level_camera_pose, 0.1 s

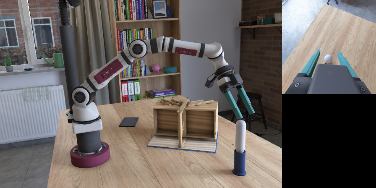R 343 287 821, 31 84 -45, -82 0 -57, 60. Camera 523, -1 23 97, 100 6 0
R586572455531584455418500443060

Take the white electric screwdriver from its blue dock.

R586573455531584455418500443050
